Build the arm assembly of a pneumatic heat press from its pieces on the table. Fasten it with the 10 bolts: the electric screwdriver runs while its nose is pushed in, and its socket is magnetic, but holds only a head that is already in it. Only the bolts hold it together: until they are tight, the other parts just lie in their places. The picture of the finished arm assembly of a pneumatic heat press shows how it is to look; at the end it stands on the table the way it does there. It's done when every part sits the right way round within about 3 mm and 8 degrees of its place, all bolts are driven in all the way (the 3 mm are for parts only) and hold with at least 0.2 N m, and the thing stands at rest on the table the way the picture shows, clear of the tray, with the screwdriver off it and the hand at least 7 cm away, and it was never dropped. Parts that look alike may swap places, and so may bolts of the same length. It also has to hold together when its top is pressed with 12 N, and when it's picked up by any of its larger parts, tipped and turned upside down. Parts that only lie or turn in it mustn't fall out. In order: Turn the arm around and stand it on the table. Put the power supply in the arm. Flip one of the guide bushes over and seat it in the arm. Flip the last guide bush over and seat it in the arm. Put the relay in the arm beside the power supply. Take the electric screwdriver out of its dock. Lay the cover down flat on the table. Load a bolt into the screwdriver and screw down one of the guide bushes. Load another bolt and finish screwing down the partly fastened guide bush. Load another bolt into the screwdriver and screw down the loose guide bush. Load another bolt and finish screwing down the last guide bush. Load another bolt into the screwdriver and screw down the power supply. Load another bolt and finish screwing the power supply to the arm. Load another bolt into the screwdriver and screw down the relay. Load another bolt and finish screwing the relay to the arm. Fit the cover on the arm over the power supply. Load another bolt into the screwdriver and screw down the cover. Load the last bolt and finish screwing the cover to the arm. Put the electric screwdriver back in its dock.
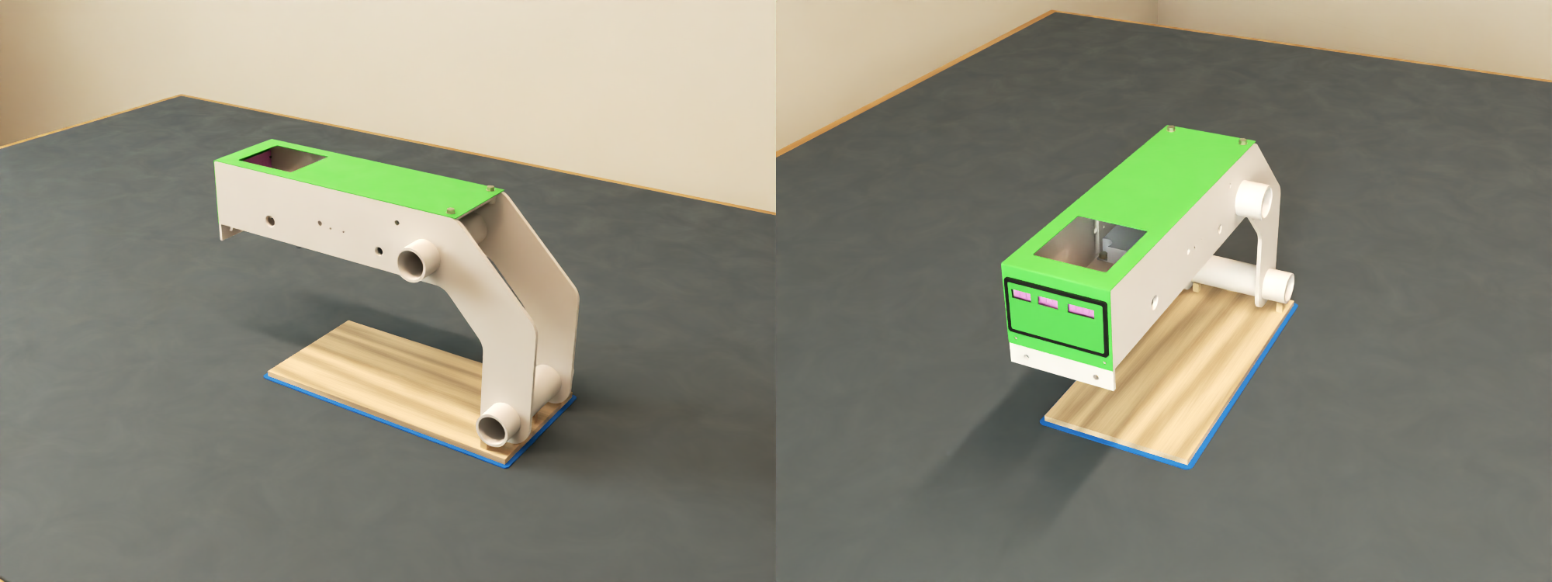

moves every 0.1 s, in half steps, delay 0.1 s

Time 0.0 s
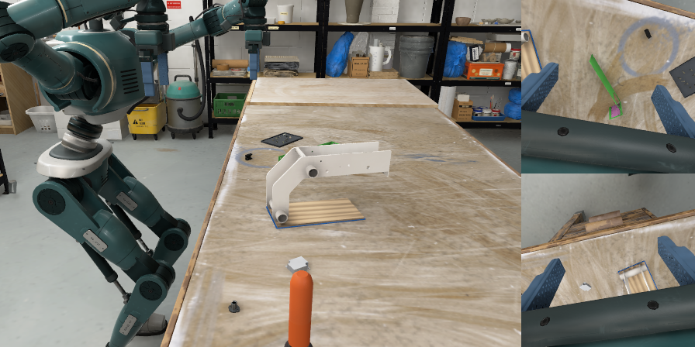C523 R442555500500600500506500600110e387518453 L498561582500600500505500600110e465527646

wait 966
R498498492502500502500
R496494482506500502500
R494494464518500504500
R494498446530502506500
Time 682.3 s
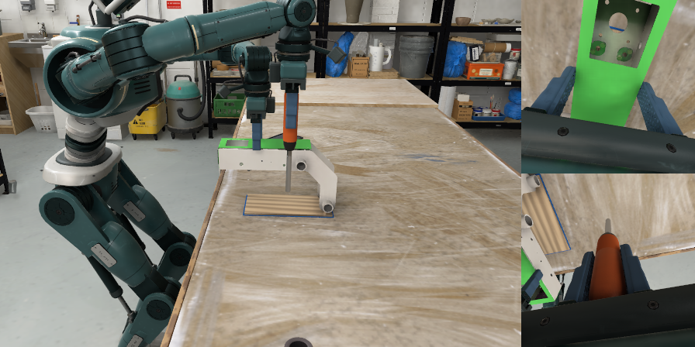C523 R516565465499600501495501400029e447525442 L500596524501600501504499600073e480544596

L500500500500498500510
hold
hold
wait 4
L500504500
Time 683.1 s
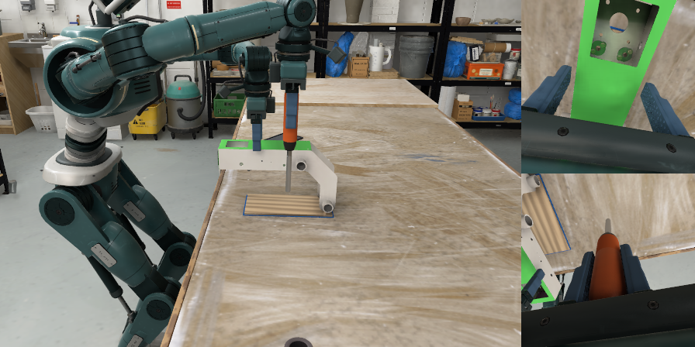C523 R517565465499600501495501400029e447525442 L500596524501600501504499600083e480544596

L500508500
L500510500500500500488
L500508500
L500506500
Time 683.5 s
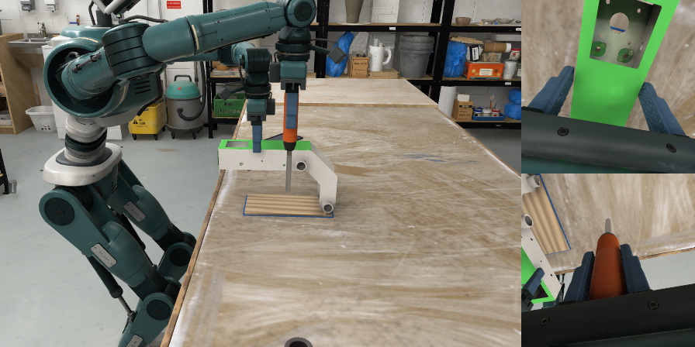C523 R516565465499600501495501400029e447525442 L500597524501600501504499600074e480545596

hold
hold
L500504500500500500496
hold
hold
L500504500500500500514
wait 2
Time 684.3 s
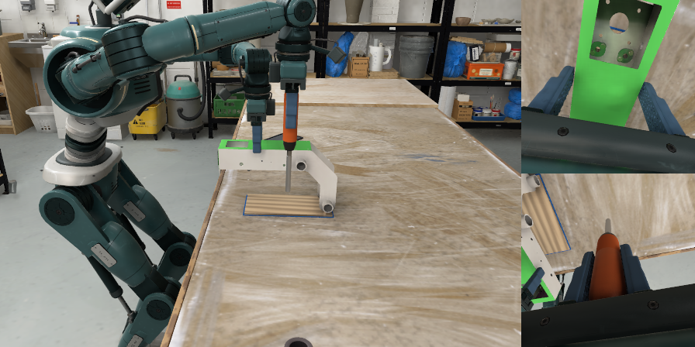C523 R516565465499600501495501400029e447525442 L501598524501600501504499600085e480545596

hold
hold
hold
L500492500
L500480500
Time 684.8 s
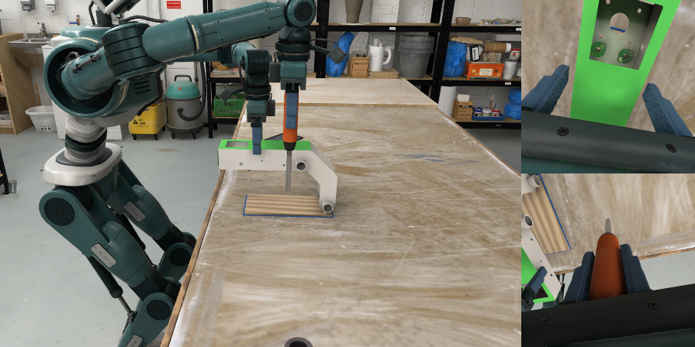C523 R517565465499600501495501400029e447525442 L501597524501600501504499600088e480545596

L500474500
L500476500
L498484500
hold
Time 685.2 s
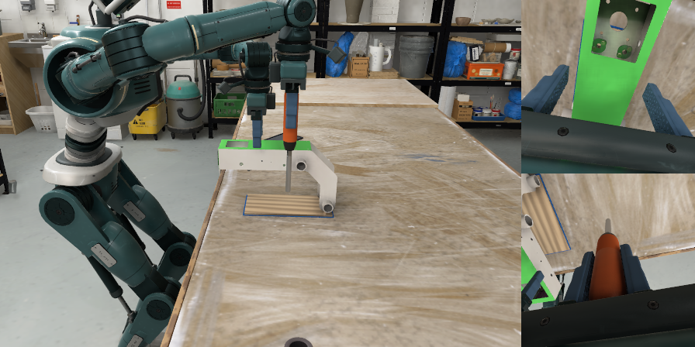C523 R516565465499600501495501400029e447525442 L501592524501600501504499600088e480543596

hold
L500500500
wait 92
L500496500
L500490502
L500480504500500500460
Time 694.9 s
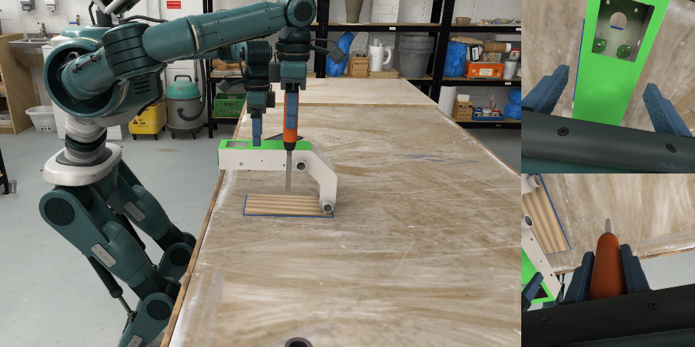C523 R517565465499600501495501400029e447525442 L500591524501600501504499600088e480542596

L502472510500498500460
L506472520500496500460
R500496502 L510476534500494500460
R498490508 L510484542500492500460
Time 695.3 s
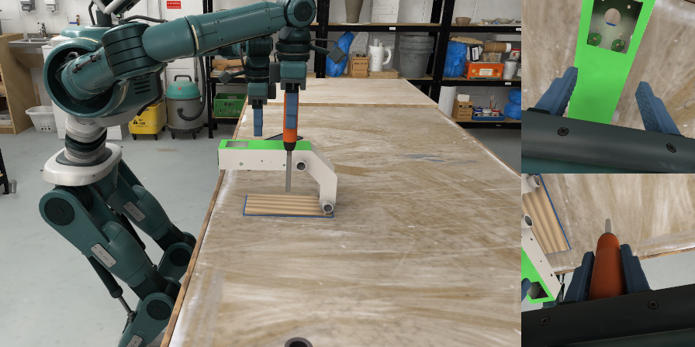C523 R516565465499600501495501400029e447525442 L502586528501600501501499600060e481539600

R496478518 L509494548500492500460
R494464536 L507500550500492500460
R489452554 L507504550500492500466
R487448572 L509506550500492500500
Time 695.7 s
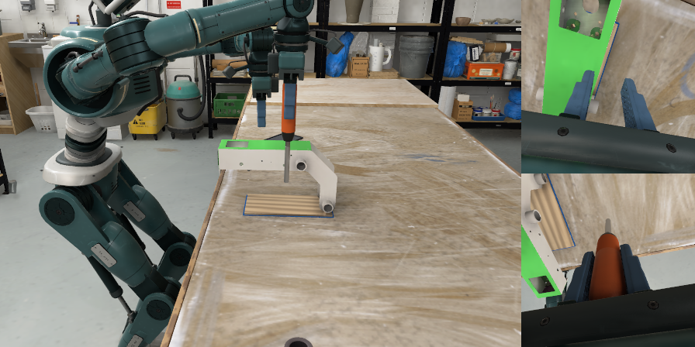C523 R515559472499600501495501400029e448522445 L503586538502600500495500600024e482539610

R485452584 L509508550500492500500
R485456590 L509508550500490500500
R485462596500500500500 L509508550500490500500
R483472598 L509508548500492502500
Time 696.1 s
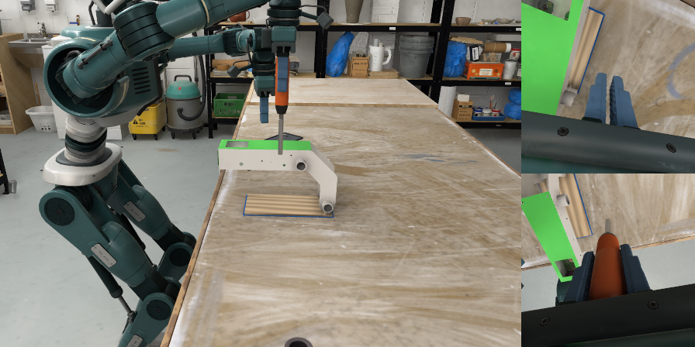C523 R512550490499600501495500400029e452517452 L505587549502600500488500599006e482541620

R481480600e520470544 L509508548500492502500
R481484600500500500500 L509508548502492500500
R481484600 L511508548502490500500
R481486602 L511510548500490500500
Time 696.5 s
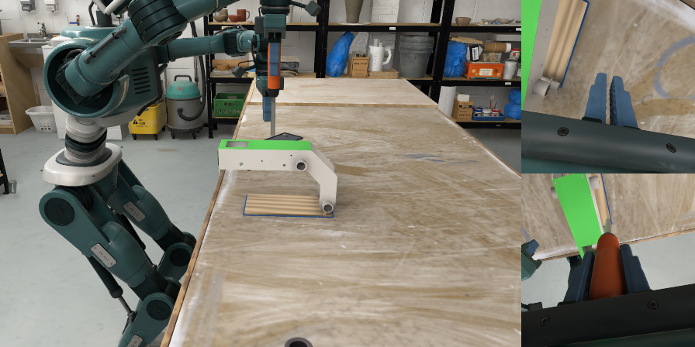C523 R508546512499600500495500400029e456511461 L507589559501600501482499598006e481542629

R481488604500500500500 L509512550500492500500
R479492602 L507514548500492500500
R479498598 L509514548500492500500
R481508596500500498500 L509512548500492500500
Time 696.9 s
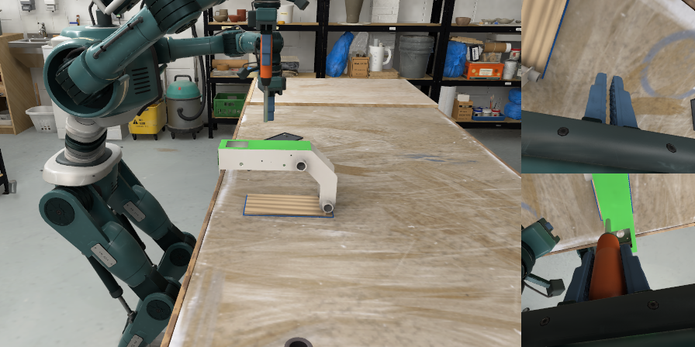C523 R504545533499600500495500400029e461507474 L509592570501600501476500597006e479544638

R483514596 L509510550500492500500
R485520590 L509510548500490500500
R485526576500500500500e511496556 L509510548500490500500
R487526556 L509512548500492500500
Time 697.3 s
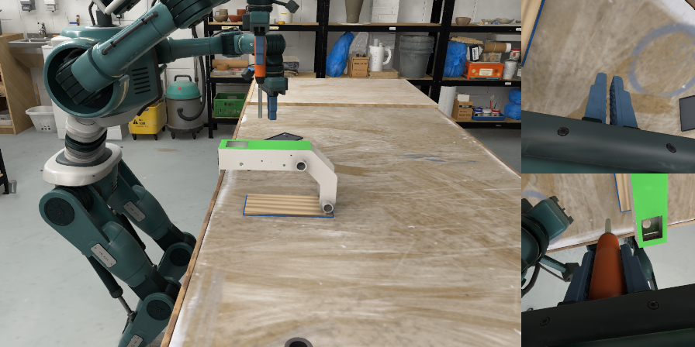C523 R500549552500600499495499400029e465507488 L512594580501600501469500595006e476545646

R490520534 L509512548500492500500
R494512516 L510512546500492500500
R498504506 L509512548500492500500
L509514550500492500500
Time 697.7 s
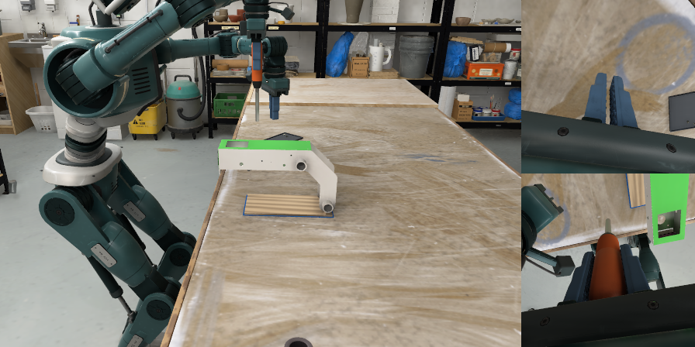C523 R499552557500600499495499400029e465507491 L513597590501600500464500593006e473547653

L509514548502490500500
L510514546502490500500
L509514548500492500500
L511514550500492500500
